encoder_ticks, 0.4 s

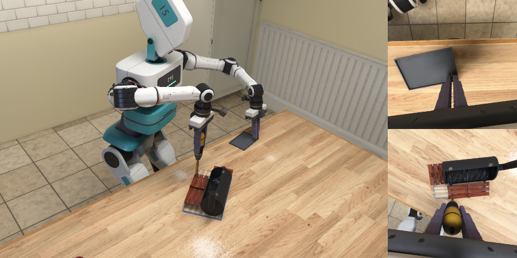R joints 129 44 -118 108 -63 83 55, 424 -208 200, 0 0 -100, 0 -100 0, 36. L joints 71 50 -76 95 -107 82 -151, 528 267 23, 16 -4 -99, 24 97 0, 6. Torso joints 279. Base. Camera 935 -1310 1094, -37 75 -55, 88 48 6
3518,2546,703,3272,1326,2993,2675,36,2858,2622,1185,3127,835,2980,332,6,279,0,0,2048

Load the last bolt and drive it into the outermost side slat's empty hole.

3515,2547,701,3276,1321,2988,2678,26,2856,2623,1185,3125,834,2978,330,8,280,0,0,2048
